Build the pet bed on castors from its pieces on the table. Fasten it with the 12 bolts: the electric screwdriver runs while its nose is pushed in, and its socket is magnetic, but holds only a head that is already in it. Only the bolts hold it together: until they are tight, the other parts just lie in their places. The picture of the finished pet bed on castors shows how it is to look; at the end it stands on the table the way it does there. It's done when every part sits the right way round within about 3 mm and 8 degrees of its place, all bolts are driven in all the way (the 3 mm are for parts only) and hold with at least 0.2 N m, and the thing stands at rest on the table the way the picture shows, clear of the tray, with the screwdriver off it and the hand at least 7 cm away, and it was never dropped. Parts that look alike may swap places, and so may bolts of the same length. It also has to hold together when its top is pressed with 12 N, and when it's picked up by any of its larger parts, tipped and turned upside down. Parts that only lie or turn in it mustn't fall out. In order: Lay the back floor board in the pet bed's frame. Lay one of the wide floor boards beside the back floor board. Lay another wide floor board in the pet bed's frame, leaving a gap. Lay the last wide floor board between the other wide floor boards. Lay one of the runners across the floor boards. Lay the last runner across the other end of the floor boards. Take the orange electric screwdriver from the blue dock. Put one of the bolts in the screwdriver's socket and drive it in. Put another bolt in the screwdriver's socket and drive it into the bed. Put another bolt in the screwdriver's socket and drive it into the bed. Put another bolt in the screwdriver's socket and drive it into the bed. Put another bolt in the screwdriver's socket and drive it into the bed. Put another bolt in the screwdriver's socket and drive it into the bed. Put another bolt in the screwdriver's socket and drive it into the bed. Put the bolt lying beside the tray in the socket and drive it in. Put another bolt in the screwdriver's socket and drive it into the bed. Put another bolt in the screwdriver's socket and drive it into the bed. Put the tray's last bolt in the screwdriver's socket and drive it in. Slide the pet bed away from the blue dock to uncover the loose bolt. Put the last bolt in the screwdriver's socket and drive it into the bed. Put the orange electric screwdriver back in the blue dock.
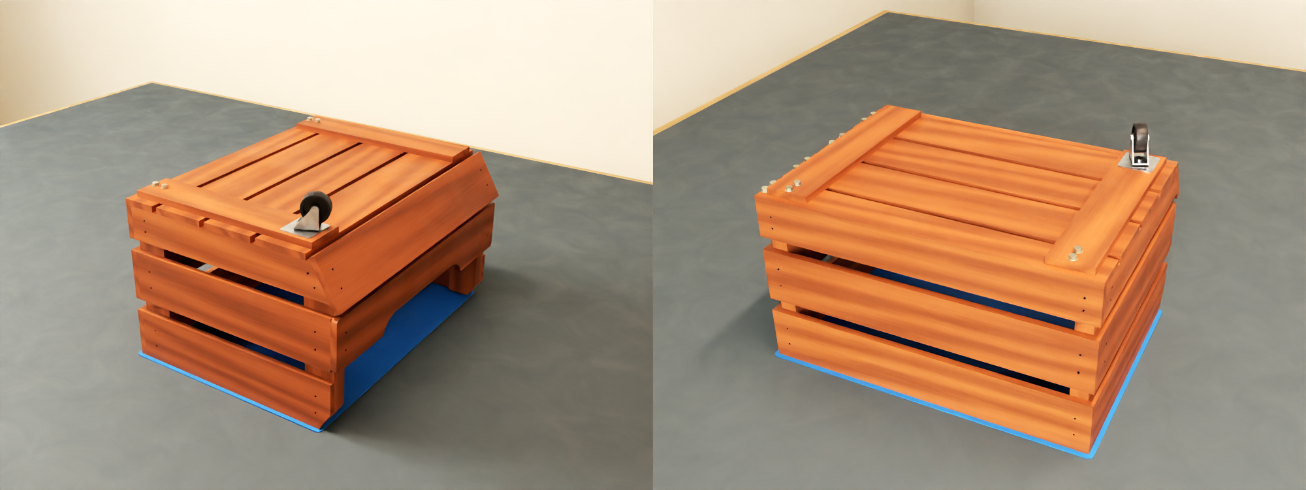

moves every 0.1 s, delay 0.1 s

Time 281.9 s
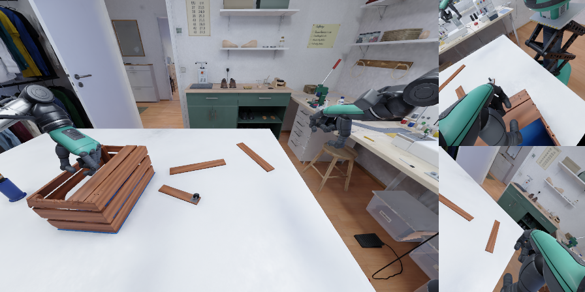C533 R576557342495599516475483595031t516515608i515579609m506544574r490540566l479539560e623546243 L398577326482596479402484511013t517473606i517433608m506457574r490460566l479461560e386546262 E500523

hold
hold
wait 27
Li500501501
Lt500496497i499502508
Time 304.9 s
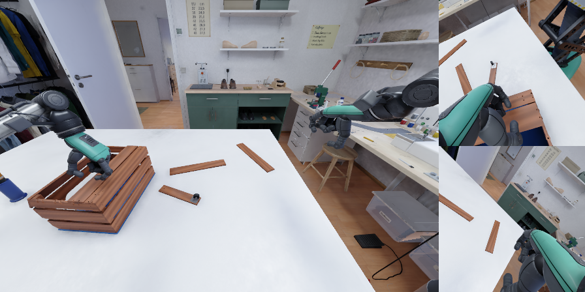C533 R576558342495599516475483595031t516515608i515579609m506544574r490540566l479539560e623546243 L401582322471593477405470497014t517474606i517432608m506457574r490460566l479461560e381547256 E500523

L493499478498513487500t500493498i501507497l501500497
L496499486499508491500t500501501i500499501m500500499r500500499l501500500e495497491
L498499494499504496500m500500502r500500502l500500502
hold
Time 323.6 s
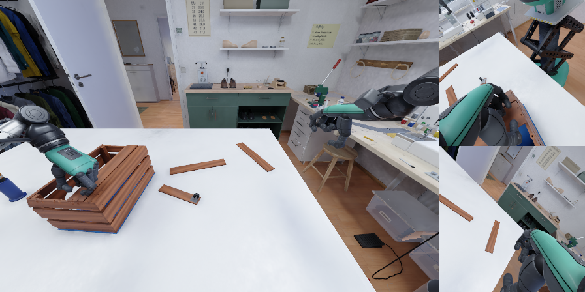C533 R576557342495599516475483595031t516515608i515579609m506544574r490540566l479539560e623546243 L397586316481596479402483511013t517473607i517433608m507457574r490460566l479461559e381553253 E500523

L502483517
L502483519e510484520
L502486517e508484517
L500488514
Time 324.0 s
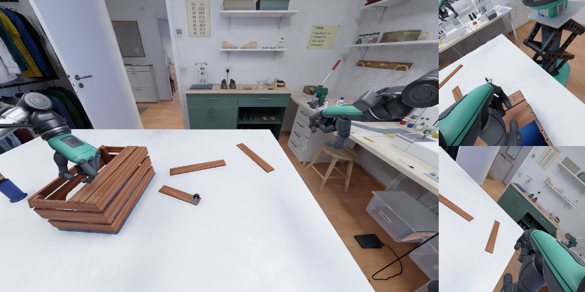C533 R576558342495599516475483595031t516515608i515579609m506544574r490540566l479539560e623546243 L398579323481596479402483511013t517473607i517433608m507457574r490460566l479461559e384548261 E500523

L500493507e504492507
L500497502
hold
hold
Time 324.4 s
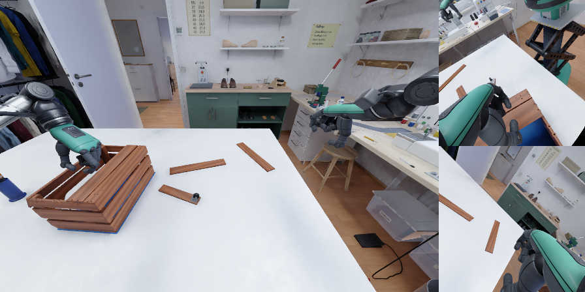C533 R576557342495599516475483595031t516515608i515579609m506544574r490540566l479539560e623546243 L398576326481596479402483511013t517473607i517433608m507457574r490460566l479461559e385545263 E500523

L500500500
hold
hold
hold
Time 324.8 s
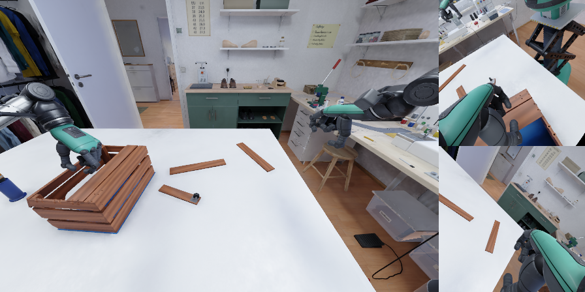C533 R576557342495599516475483595031t516515608i515579609m506544574r490540566l479539560e623546243 L398577326481596479402483511013t517473607i517433608m507457574r490460566l479461559e385545262 E500523

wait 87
L501500500500499500500
L504501503500496500500
L509501507501491500500t500501500i500499500
L515502512502483500500
L521502516502477499500t500502500i500498500
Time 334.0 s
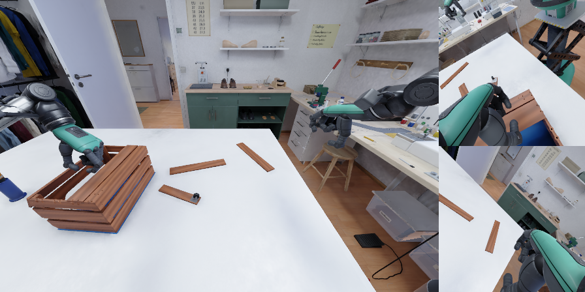C533 R576557342495599516475483595031t516515608i515579609m506544574r490540566l479539560e623546243 L401577328483596478401483501013t517473607i517433608m507457574r490460566l479461559e385546262 E500523

L523502519502474499500
L524502521503473499500t500502500i500498500
L525503521503472499500
L525503520503472499500t500502500i500498500
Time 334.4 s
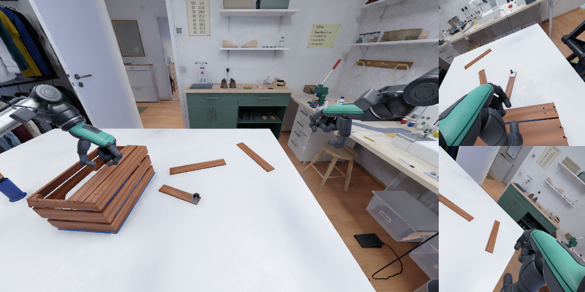C533 R576557342495599516475483595031t516515608i515579609m506544574r490540566l479539560e623546243 L410578336493597476408484465016t517475607i517431608m507457574r490460566l479461559e385548262 E500523

L525503519503472500500
L525505519503472500500t499502500i499498500e496500495
L525507520503471499500
L525508520503471499500t499502500i499498500
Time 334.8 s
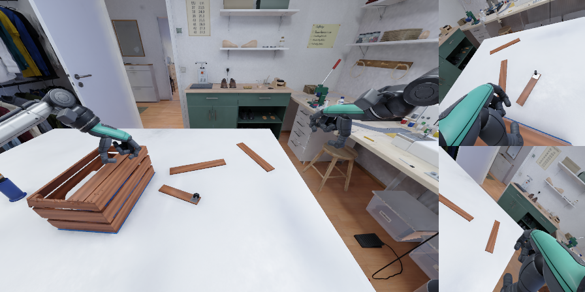C533 R576557342495599516475483595031t516515608i515579609m506544574r490540566l479539560e623546243 L421580344502598478429486431019t517477607i517429608m507457574r490460566l479461559e384548260 E500523

L525509520503472500500t500501500i500499500
L526510520504472500500t500502500i500498500
L526511519504472500500
L526511519503472499500t500502500i500498500
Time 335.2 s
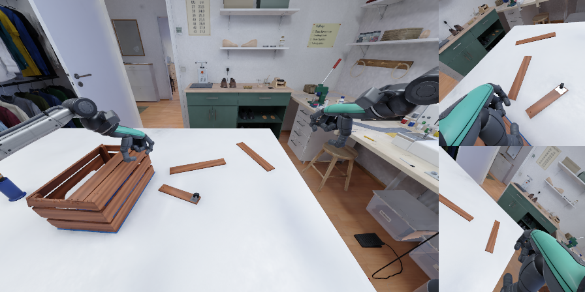C533 R576557342495599516475483595031t516515608i515579609m506544574r490540566l479539560e623546243 L432584353510598485463489408022t516479606i517427608m507457574r490460566l479461559e386550262 E500523

L526510519503472499500
L526511519503472500500t500502500i500498500
L526511519503472500500e519502519
L526512519503472500500t500502500
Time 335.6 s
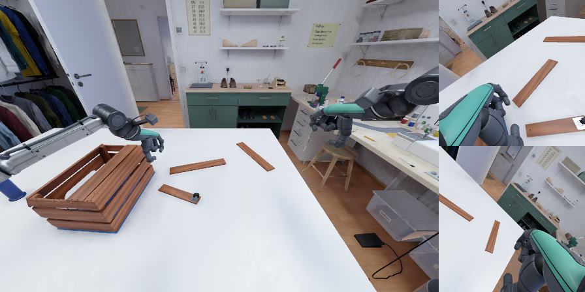C533 R576557342495599516475483595031t516515608i515579609m506544574r490540566l479539560e623546243 L443589361516598493502493400025t516481607i517425608m507457574r490460566l479461559e392551269 E500523

L526513519503471500500
L526517518502472501500t499502500i499498500
L526517519503472501500
L526518519503472500500
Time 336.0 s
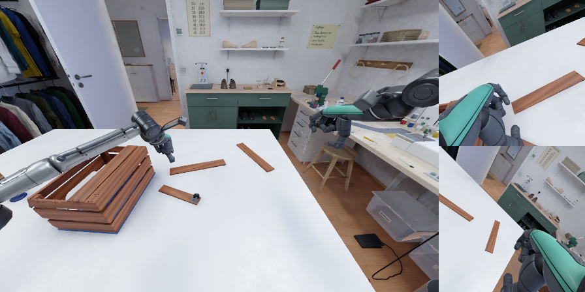C533 R576557342495599516475483595031t516515608i515579609m506544574r490540566l479539560e623546243 L454595370517598503541496409028t516483607i516423608m507457574r490460566l479461559e405555279 E500523

L527518519503472500500i500499500e546504524
L526518519502472500500t500502501i500498501
L526517519502472500500
L524516517502475500500t500502501
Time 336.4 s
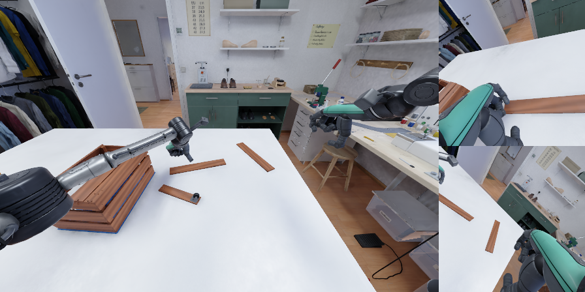C533 R576557342495599516475483595031t516515608i515579609m506544574r490540566l479539560e623546243 L465602378515598513573498432030t516484607i516421608m507457574r490460566l479461559e426556288 E500523

L518511512502481501500t500501501
L511506507502487501500
L505503503
L501501500500498500500
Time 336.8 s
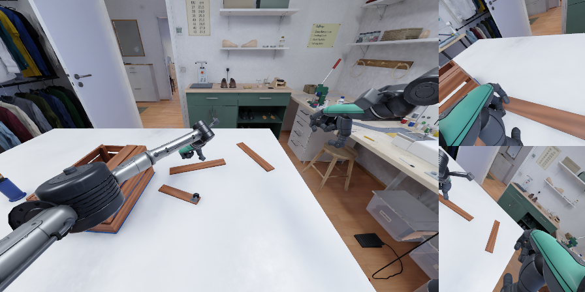C533 R576557342495599516475483595031t516515608i515579609m506544574r490540566l479539560e623546243 L472607383511598518588500452032t516486608i516421609m507457574r490460566l479461559e442556290 E500523

hold
hold
hold
hold
L500500500
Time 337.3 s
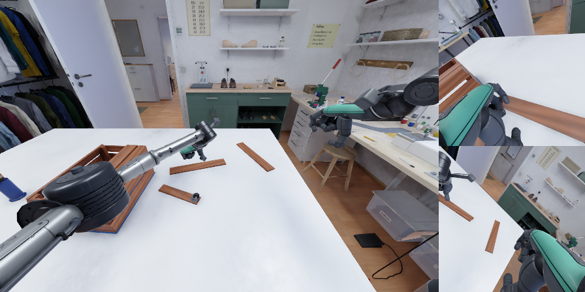C533 R576557342495599516475483595031t516515608i515579609m506544574r490540566l479539560e623546243 L472607383510598518588499452032t516486608i516421609m507457574r490460566l479461559e442556290 E500523

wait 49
L502497501500501500500
L506490502501503499500
L511483504502507498500
L515478507502512497500
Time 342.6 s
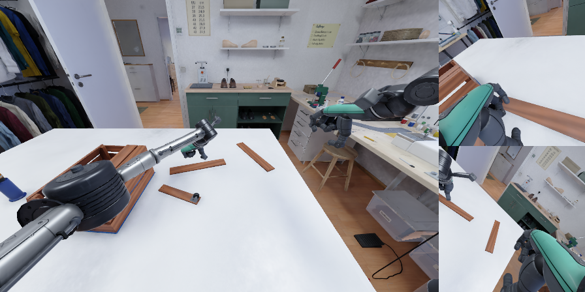C533 R576557342495599516475483595031t516515608i515579609m506544574r490540566l479539560e623546243 L474603384513597519586499448032t516486608i516421609m507457574r490460566l479461559e442555290 E500523

L515485508503516496500
L510504508504519496500
L500525508504521495500e475514494
L490538510505523494500
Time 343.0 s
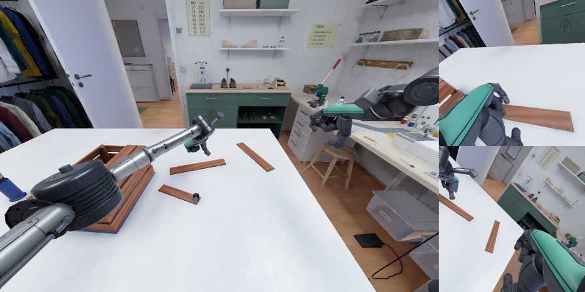C533 R576557342495599516475483595031t516515608i515579609m506544574r490540566l479539560e623546243 L479604387523596518569497428032t516486608i516421609m507457574r490460566l479461559e436557289 E500523

L482543511505525493500
L478545511505526493500
L478540510505524493500
L480533508505520494500
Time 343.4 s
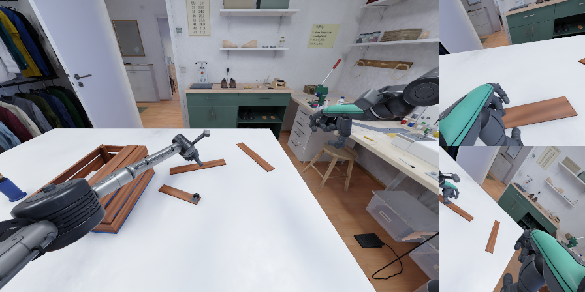C533 R576557342495599516475483595031t516515608i515579609m506544574r490540566l479539560e623546243 L472621392537592513539497408032t516486608i516421609m507457574r490460566l479461559e428565285 E500523

L485525506504514496500
L492517504503507498500
L497511501
L499507500
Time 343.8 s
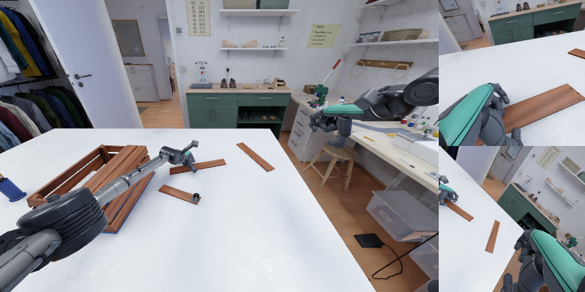C533 R576557342495599516475483595031t516515608i515579609m506544574r490540566l479539560e623546243 L468629394543590512526500404032t516486608i516421609m507457574r490460566l479461559e429569284 E500523

L499506499
L500504500
L500502500
hold
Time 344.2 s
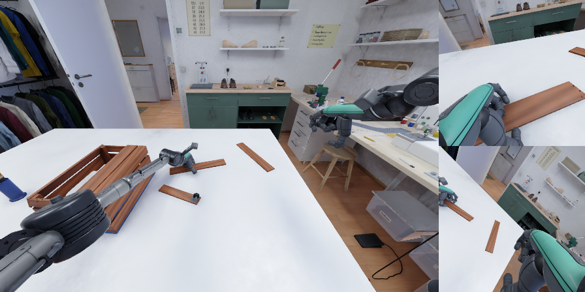C533 R576557342495599516475483595031t516515608i515579609m506544574r490540566l479539560e623546243 L468631394543590512527500404032t516486608i516421609m507457574r490460566l479461559e430569285 E500523

hold
hold
hold
hold
hold
hold
hold
Lt499500501
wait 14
Lt499501500
hold
hold
hold
hold
hold
hold
hold
Lt499500501
Lt500495499i500505499
Lt500497500i500502500
Lt500495499i500504499m500500498r500499498l500500498
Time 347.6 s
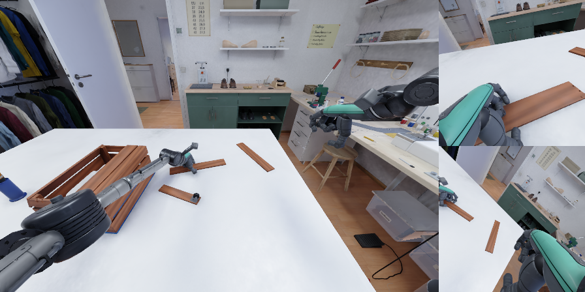C533 R576557342495599516475483595031t516515608i515579609m506544574r490540566l479539560e623546243 L468631394543590512527500404029t516484608i516423608m507457574r490460566l479461559e430569285 E500523

Lt500497500m500500497r500500497
Lm500500497l501500497
Lt500496499i500504499m500500497r500500497
Lm500500497r500500497l501499498
Lt501495498i501505498m500500497l500499498
Lm500500497r500499498
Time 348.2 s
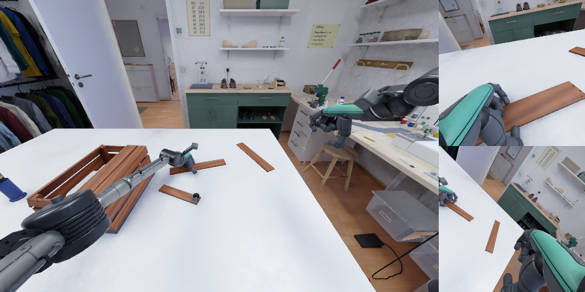C533 R576557342495599516475483595031t516515608i515579609m506544574r490540566l479539560e623546243 L468631394542590512527500404028t516483607i516424608m507457568r490460561l479460555e430569284 E500523

Lt500495499m500499498
Lt500495499i501506499m500499498r499499498l500499499
Lt500494499m500499498l500499498
Lm500499497r500499498
Lr500499498l500499498
Lr500499498
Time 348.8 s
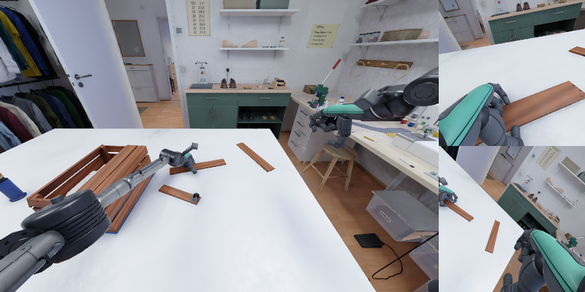C533 R576557342495599516475483595031t516515608i515579609m506544574r490540566l479539560e623546243 L468631394542590512527500404028t517483607i517424608m507455564r490458557l479458552e430569284 E500523

Lm500500499
Lr500499499l500500499
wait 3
L500498500
L500494500
L500488500
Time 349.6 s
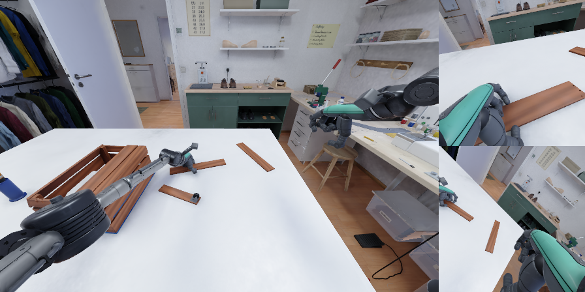C533 R576557342495599516475483595031t516515608i515579609m506544574r490540566l479539560e623546243 L468630393542590512527500404028t516483607i517424608m507455563r490457556l478458551e430569284 E500523

L500482500
L500479500e490490501
L500481500
L500486499
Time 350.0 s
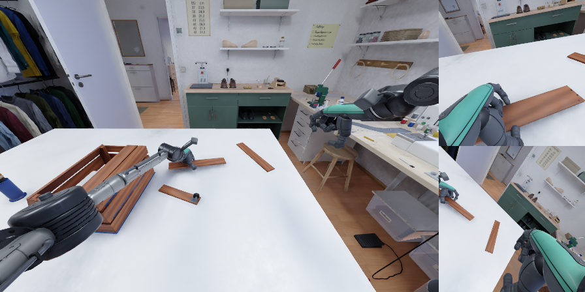C533 R576557342495599516475483595031t516515608i515579609m506544574r490540566l479539560e623546243 L468623394542590512527500404028t516482607i517424608m507455563r490457556l478458551e426566285 E500523

hold
L500497500
hold
hold
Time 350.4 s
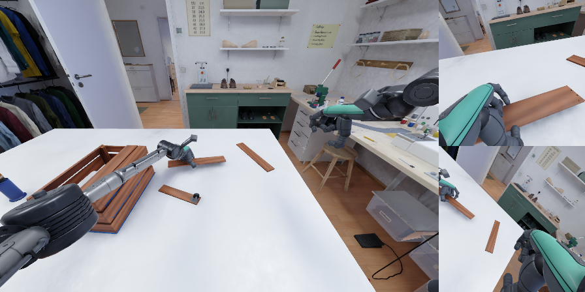C533 R576557342495599516475483595031t516515608i515579609m506544574r490540566l479539560e623546243 L468621394542590512527500404028t516482607i517424608m507455563r490457556l478458551e425566285 E500523

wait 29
Li500507498
hold
hold
hold
hold
hold
hold
hold
hold
hold
hold
hold
hold
hold
hold
hold
hold
hold
hold
hold
hold
L500499496500501500500
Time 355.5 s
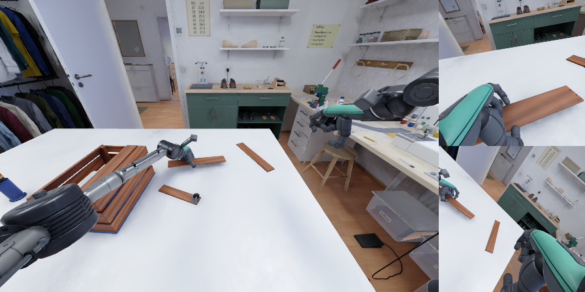C533 R576557342495599516475483595031t516515608i515579609m506544574r490540566l479539560e623546243 L468621394542590512527500404028t516483607i516424608m507455563r490457556l478458551e425566285 E500523

L500497490500503500500
L498495480500505499500
L496492469500508498500
L495491459500510498500
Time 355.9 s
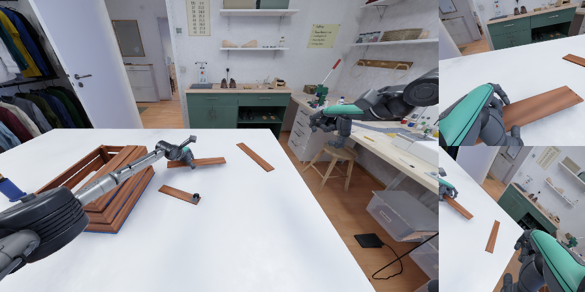C533 R576557342495599516475483595031t516515608i515579609m506544574r490540566l479539560e623546243 L468620388543590510522500402028t516483607i516424608m507455563r490457556l478458551e415567280 E500523

L495489454499511498500
L496490453499512498500e460496474
L497492453499512498500
L497495453499512498500t500494498
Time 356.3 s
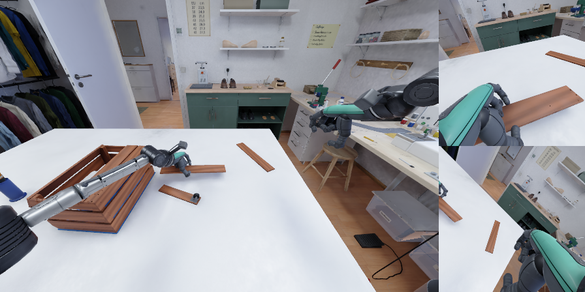C533 R576557342495599516475483595031t516515608i515579609m506544574r490540566l479539560e623546243 L466616369546589503507500400028t516483607i516424608m507455563r490457556l478458551e398566270 E500523

L497498452499512498500
L496499452500513498500
L497501452500513498500e475490473
L497501452499512498500i501507498
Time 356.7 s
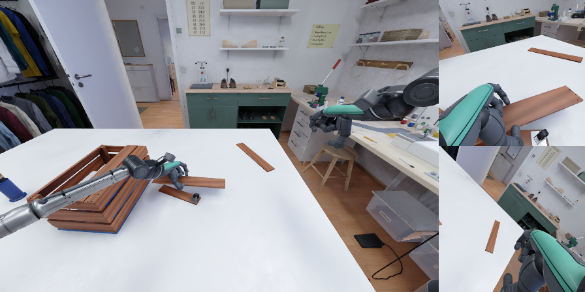C533 R576557342495599516475483595031t516515608i515579609m506544574r490540566l479539560e623546243 L464615349548588496490501401028t517482607i516424608m507455563r490457556l478458551e387564258 E500523

L497500452499512498500t499494499
L497502452499512498500
L496504453499512498500
L496506453499512498500
